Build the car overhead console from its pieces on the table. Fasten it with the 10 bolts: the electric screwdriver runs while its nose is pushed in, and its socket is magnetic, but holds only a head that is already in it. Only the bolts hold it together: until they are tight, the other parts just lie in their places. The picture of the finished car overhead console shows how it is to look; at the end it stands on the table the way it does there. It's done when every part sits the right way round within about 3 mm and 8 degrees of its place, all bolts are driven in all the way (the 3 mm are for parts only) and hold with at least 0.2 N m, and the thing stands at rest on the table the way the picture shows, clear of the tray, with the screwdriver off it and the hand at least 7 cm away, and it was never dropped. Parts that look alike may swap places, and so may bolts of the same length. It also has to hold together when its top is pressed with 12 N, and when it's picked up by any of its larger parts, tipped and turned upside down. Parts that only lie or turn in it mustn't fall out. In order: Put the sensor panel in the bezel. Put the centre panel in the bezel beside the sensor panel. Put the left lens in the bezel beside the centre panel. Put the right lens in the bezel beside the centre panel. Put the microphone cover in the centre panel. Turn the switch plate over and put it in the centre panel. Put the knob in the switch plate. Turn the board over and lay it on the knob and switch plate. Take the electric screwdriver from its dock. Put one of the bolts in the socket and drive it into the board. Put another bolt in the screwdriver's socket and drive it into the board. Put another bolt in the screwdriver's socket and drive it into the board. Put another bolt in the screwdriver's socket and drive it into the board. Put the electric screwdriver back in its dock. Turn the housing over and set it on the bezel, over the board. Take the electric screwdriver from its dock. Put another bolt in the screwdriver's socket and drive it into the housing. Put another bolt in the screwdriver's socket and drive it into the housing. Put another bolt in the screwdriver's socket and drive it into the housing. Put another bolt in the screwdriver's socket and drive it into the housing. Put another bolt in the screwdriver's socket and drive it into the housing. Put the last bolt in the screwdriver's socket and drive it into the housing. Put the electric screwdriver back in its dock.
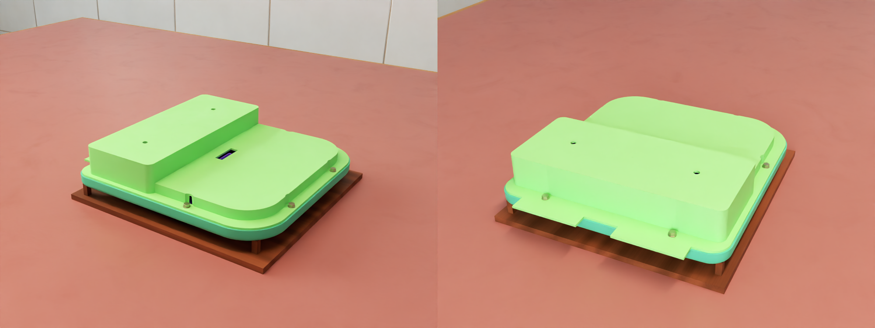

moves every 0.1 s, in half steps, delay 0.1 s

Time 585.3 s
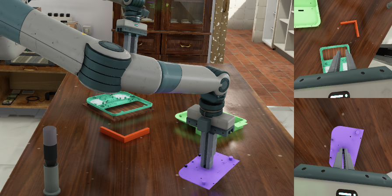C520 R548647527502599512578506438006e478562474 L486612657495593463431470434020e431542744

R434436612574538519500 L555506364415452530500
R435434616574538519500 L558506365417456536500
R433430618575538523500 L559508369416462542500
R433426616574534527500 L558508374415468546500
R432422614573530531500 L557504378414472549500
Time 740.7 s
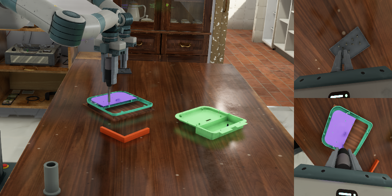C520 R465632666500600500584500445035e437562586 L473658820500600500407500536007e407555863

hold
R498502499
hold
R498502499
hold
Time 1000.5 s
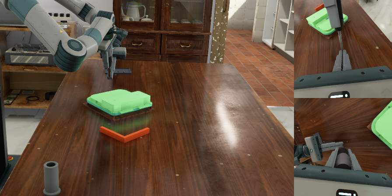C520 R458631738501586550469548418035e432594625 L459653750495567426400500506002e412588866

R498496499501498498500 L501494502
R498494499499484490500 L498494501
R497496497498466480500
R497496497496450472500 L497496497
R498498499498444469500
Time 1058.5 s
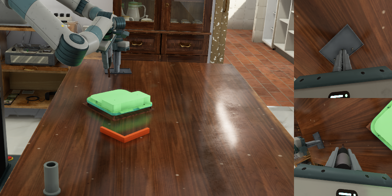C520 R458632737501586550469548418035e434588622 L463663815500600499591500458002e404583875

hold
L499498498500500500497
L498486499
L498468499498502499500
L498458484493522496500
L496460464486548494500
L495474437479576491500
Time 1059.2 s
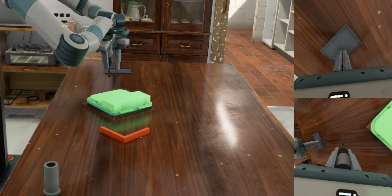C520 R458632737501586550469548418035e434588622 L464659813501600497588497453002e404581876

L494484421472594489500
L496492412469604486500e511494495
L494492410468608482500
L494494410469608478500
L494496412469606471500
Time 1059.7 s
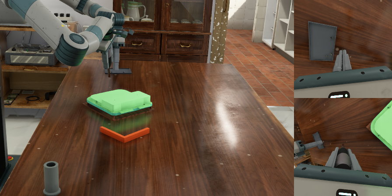C520 R458632737501586550469548418035e434588622 L463656797501597477538478410002e406580876

L497496414468604465500
L497494416466604462500
L497492416467602457500
L497492416466600453500
L495494414467596447500
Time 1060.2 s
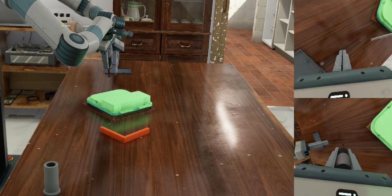C520 R458632737501586550469548418035e434588622 L463655780500589455460458418002e407582874

L495492414467594443500
L493492417466590437500
L493490417465588435500
L492492421466580437500
L494492427469572440500e508530469
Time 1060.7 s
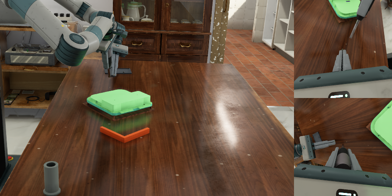C520 R458632737501586550469548418035e434588622 L462654762498576435407475473002e408588870

L493498438477554455500
L492506450486534471500
L492510465492518486500
L495510481
L497504490
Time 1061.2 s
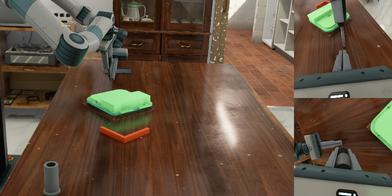C520 R458632737501586550469548418035e434587622 L461655751495568427400499505002e409593864

hold
L498500499
L498500499
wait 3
L498498499499502498500
hold
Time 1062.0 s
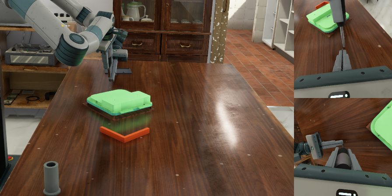C520 R458632737501586550469548418035e434587622 L461656750495567426400499506002e409594863

hold
hold
L498498501
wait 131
L495496497
L491492496
L488490495
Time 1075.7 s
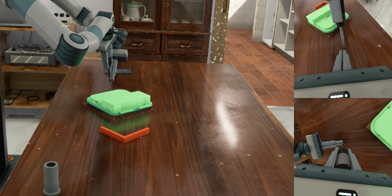C520 R458632737501586550469548418035e434587622 L461656750495567426400500507002e409594863

L489488497
L491488496
L493488496
hold
L495494497
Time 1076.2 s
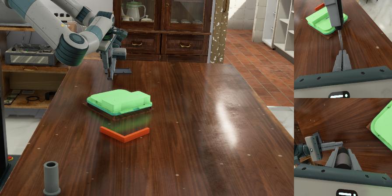C520 R458632737501586550469548418035e434587622 L459654749495567426400500507002e409594864

L499498496
L501498496
L504496499500500500500
L503494503
L497494503
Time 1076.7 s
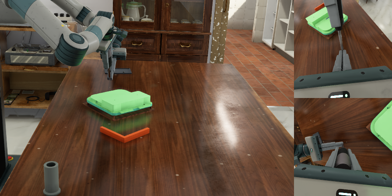C520 R458631737502586550469548418035e434587622 L459653749495567426400500507002e409594864

L494496500
L493498496
L498500492
L501498496
R498498501499498498500 L502494499
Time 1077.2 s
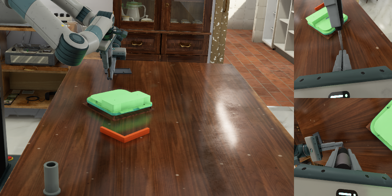C520 R458631737501587550469548418035e434587622 L459653749495568427400500507002e409593864

R498498501499482490500 L501494502
R496500499498462480500 L498496499
R495500497496448472500
R495500497498442469500
R498498499497442468500
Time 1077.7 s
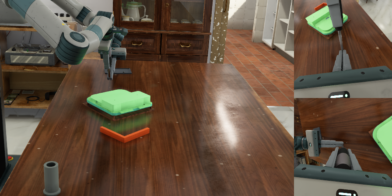C520 R458631737502587550492550414035e435586622 L459653749495568427400500507002e409594864

R498498499497442468500
R498496499497442468500
R498496499497442468500e516474498
R498498499498442469500
R496496499498442469500
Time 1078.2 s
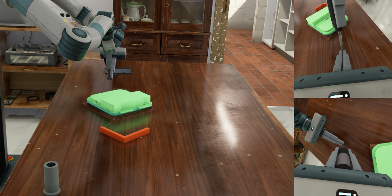C520 R458632736502587550539545420035e437582621 L459653749495567426400500507002e409594864

R496496499497442468500
R496496499498446469500
R496496499498470484500
R496496501500496500500 L499498498
R496496501500510508500
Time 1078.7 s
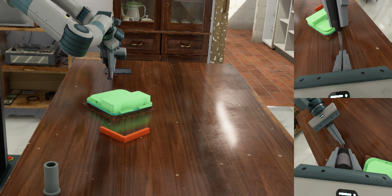C520 R458632736502587549571533438035e438579620 L459653749495567426400500507002e409594864

hold
hold
hold
hold
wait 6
L498498499500498500514
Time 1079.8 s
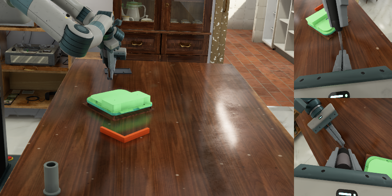C520 R458632736502587549567535435035e438579621 L459653749495567426400500507002e409594864

L498498499500498500506
L498500499500500500493
L498498499500500500503
hold
L498500501
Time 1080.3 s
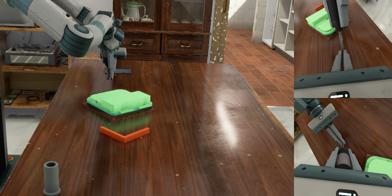C520 R458632736501587549567535435035e438579621 L459653748495567426400499506007e409594863

L499504502
L499508504
L500510508
L498510509
R498496499 L499512511
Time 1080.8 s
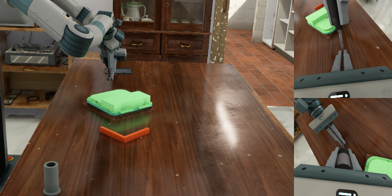C520 R458632736501587549567535435035e438579621 L459655749495567426400499506007e409594864

L498510509
hold
hold
hold
hold
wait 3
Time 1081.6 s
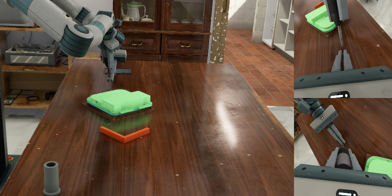C520 R458632736501587549567536435035e438579621 L459656751495567426400499506006e408595864

hold
hold
hold
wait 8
R498494499 L499498502
R497480490 L498490515502500499500
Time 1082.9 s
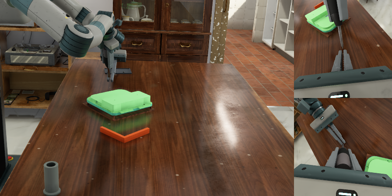C520 R458632736501587549567536435035e438579621 L459656751495567426400499506006e408595864

R499464475496500499500 L498482536507502496503
R506456440477500500500 L495480570521506492500
R514456409457500504500e537422500 L489486603534512488500
R524460385439500505500 L486496627546516487500
R531464379431500505500 L483500640553518487500
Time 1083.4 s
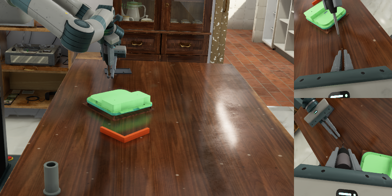C520 R459626729501591541567529432035e441573619 L459654760496574433400502509009e407589869

R529482390435500504500 L485500646554518487500
R522502409449500504500 L485498647556518486500
R511524443468500503500 L487498645557518488500
R502532470 L486498643557520490500
R499528490 L487496639556520491500e502454520
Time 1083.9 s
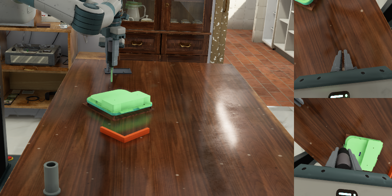C520 R464624709498600502567503425035e448560624 L456654790497594466403506523009e405576879

R498518494 L489496632552518492500
R499508496 L490504598538514496500
R497502497 L493516564526508497500
R496500499 L494520531
R498500499 L496516514506502500500
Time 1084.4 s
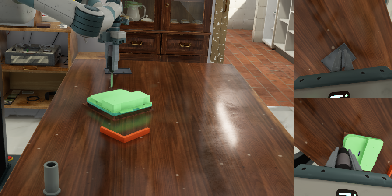C520 R464629707498600499567500425035e448562624 L453655813500600497406501535009e404569883

L497508505
L499504502
hold
hold
hold
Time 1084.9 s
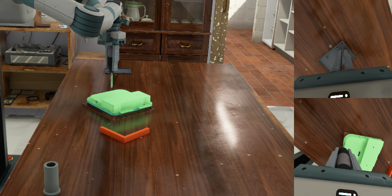C520 R464629707498600499567501425035e448563624 L453658815499600499407500536009e404570882

hold
hold
hold
hold
hold
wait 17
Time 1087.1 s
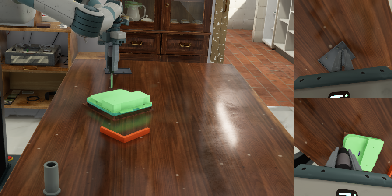C520 R464629707498600499567501425035e448563624 L453658815500600499407500536009e404570882

hold
R499502498
R501506498
R503510495
R505508495
R503506495
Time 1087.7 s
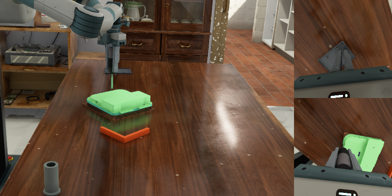C520 R465631707498600499567501425035e448563624 L453658815500600499407500536009e404570882

R501504496
R499502496
R499502498
R499502498
hold
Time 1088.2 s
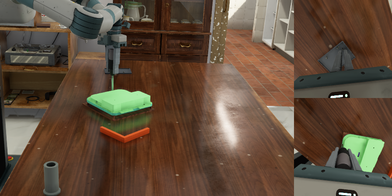C520 R465632706498600499567501425035e447564624 L453658815500600499407500536009e404570882

R498500499
R498500499
R498502499
hold
R498500499
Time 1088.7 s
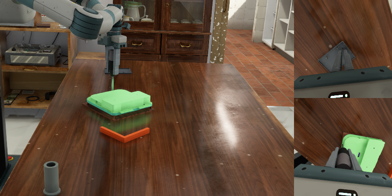C520 R466633706498600499567501425035e447564624 L453658815500600499407500536009e404570882

R498500501
R498500499
R498500499
R498496499
hold
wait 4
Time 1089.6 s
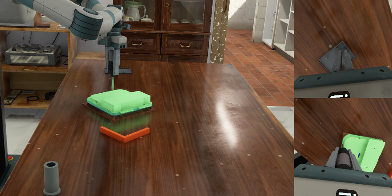C520 R466634706499600499567501425035e447565624 L453658815500600499407500536009e404570882

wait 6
R498498499
R498502499
R498506499
R498510499
hold
hold
hold
hold
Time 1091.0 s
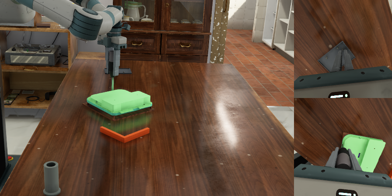C520 R466634706499600499567500425035e447565624 L453658815500600499407500536009e404570882

R498506499
hold
hold
hold
R498506499
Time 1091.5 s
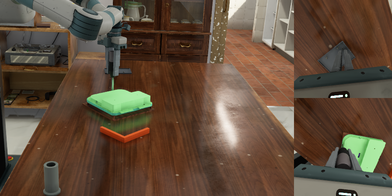C520 R466635706498600499567500425035e447565624 L453658815500600499407500536009e404570882

hold
hold
R498506499
hold
R498508499
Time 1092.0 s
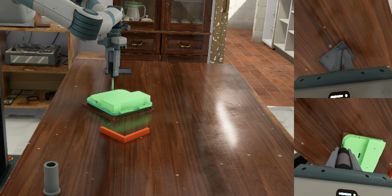C520 R466635706498600499567500425035e447565624 L453658815500600499407500536009e404570882

hold
hold
hold
hold
hold
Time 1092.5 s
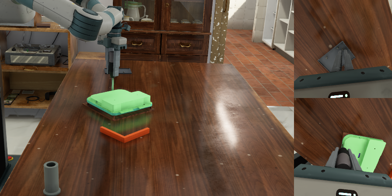C520 R466635706498600499567500425035e447565624 L453658815500600499407500536009e404570882

hold
R498506499
hold
R498508499
hold
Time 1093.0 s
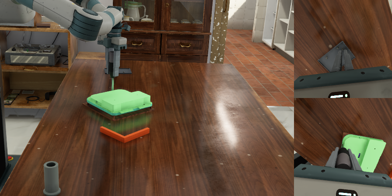C520 R466635706498600499567500425035e447566624 L453658815500600499407500536009e404570882

hold
hold
hold
hold
hold
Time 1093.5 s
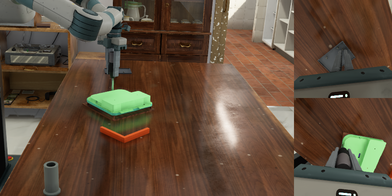C520 R466635706498600499567500425035e447566624 L453658815500600499407500536009e404570882

hold
R498506499
hold
R498508499
hold
